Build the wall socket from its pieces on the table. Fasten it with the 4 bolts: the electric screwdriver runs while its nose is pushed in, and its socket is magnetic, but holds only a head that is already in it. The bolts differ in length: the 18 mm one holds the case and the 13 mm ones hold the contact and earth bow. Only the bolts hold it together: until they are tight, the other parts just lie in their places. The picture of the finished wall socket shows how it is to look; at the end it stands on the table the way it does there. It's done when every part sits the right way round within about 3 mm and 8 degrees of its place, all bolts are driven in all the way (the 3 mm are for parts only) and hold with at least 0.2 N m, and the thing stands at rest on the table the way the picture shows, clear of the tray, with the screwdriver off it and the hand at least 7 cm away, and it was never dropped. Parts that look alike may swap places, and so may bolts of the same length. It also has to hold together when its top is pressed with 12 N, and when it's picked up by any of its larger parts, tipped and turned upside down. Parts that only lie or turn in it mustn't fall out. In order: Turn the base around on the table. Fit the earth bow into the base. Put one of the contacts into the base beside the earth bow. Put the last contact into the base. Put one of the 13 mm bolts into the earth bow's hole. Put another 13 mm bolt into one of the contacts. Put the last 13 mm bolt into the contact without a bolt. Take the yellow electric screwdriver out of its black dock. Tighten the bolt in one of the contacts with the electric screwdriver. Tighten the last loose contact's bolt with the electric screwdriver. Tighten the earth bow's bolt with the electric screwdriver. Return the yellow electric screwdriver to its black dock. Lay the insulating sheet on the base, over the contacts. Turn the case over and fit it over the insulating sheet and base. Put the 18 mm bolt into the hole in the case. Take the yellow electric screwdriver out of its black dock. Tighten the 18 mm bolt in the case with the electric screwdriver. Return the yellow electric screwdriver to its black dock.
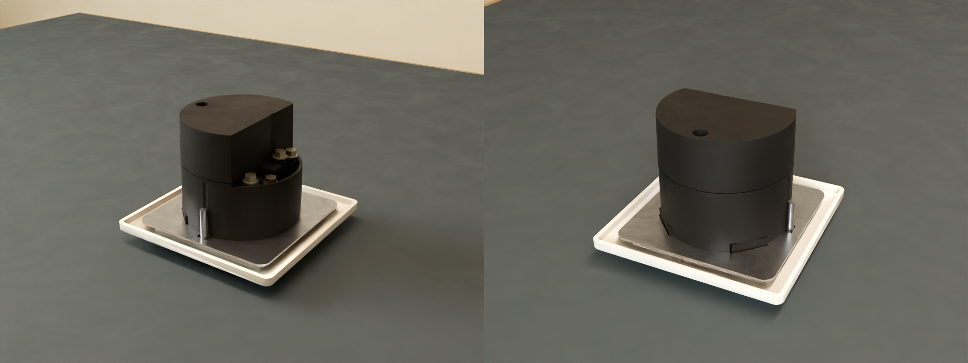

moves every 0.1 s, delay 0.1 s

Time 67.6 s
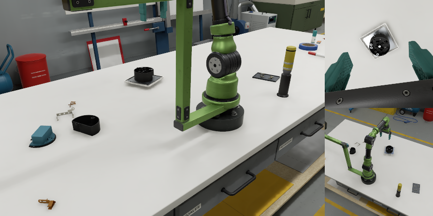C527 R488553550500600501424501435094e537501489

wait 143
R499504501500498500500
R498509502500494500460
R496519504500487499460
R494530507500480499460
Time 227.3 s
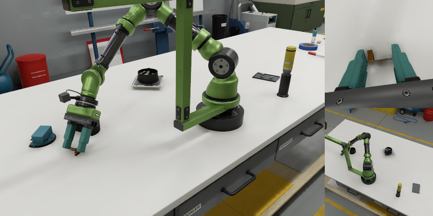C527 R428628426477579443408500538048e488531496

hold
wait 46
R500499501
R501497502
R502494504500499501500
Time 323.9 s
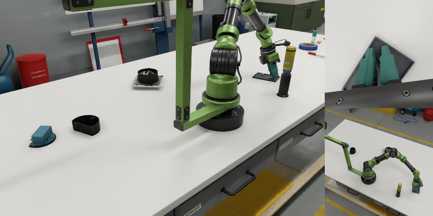C527 R635628582537593505514500401012e567530536

hold
hold
R500498500
R500496500
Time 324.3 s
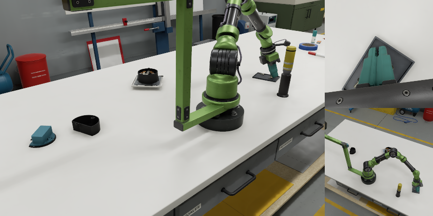C527 R635628582537593505514500401004e567530536

R498494500
R493492500
R486493500500499500500
R480496501
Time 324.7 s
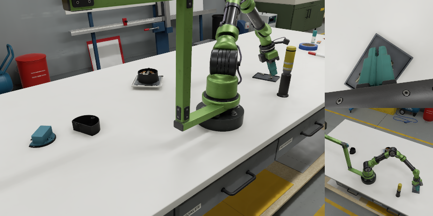C527 R633625582537593506514500401004e566528535

R477500502
R479502502
R485504501500499500500
R492507501
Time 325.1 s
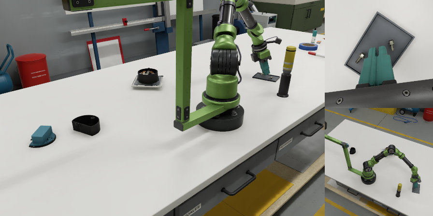C527 R624625583537593506515500401004e560526534

R497508500
R500506500
R500503500
R500501500
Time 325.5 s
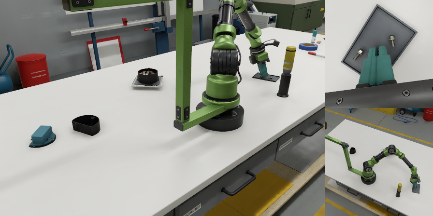C527 R622628583537593506516500401004e559526535

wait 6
R500500500500500500515
R500500500500500500510
hold
hold
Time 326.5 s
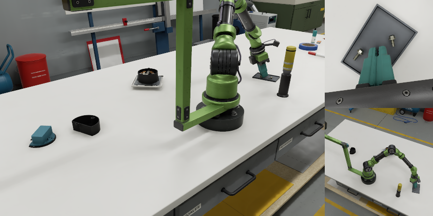C527 R622628583537593506516500401005e559527535

hold
R498496500
R496490500
R494484499
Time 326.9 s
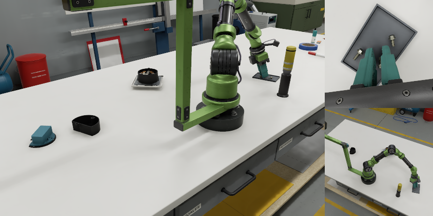C527 R622627583537593506516500401014e559526535

R493481498
R494483499
R495489499
R498495499
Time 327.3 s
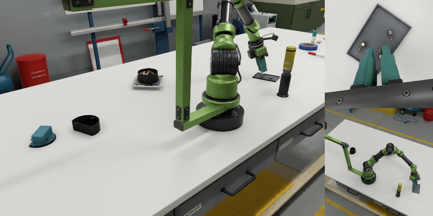C527 R619620582537593506516501401014e556522531

hold
hold
hold
hold
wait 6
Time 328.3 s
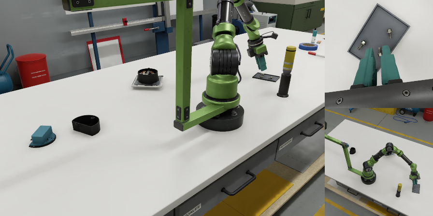C527 R619619582537593506516500401014e556521530

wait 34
R502500500500500501500
R505500499500499503532
R511501496499499506500
R517502494498498508500
R521503493498497510500e526506498
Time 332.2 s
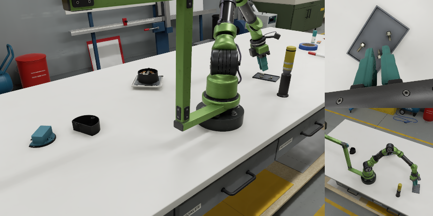C527 R621619581533594506516500401014e560521530

R521502493499497510500
R516502494499498508500e517508501
R511501496499499505500
R506501498
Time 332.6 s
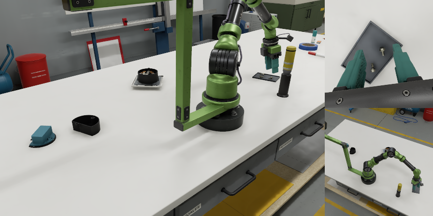C527 R630620578519598505520501402046e570524530

R502500499500499501500
hold
hold
hold
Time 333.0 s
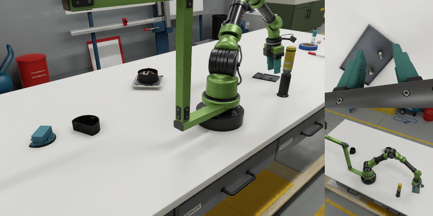C527 R631620578517598504521501402046e572525530

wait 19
R500501500500500500468
R500503500e497503504
R501506501
R501510501500499500500e497507508
R502512501
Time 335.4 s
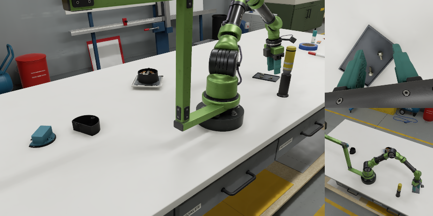C527 R631622578517598504521500402039e571526531

R502512501500499500500
R502511500500499500500e501507506
R502508500
R501506500
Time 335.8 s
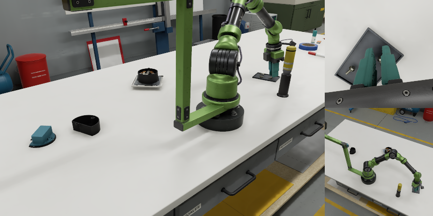C527 R632627578517598504523500403014e571529534

Re498503503
hold
hold
hold
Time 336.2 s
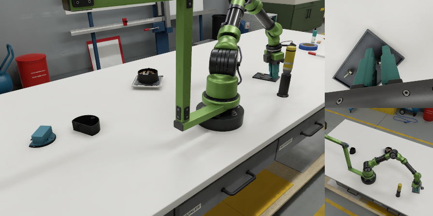C527 R632628578517598504523500403014e570531535

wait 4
R500501500
hold
R500502501
R500502501
R500502500
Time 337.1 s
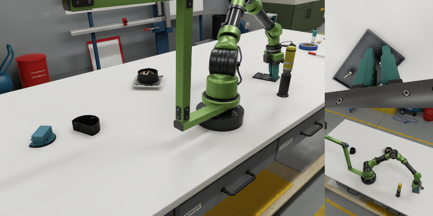C527 R632629579517598504523500403014e571531535

R501502500
R501502500
R501502500
hold
R500500500
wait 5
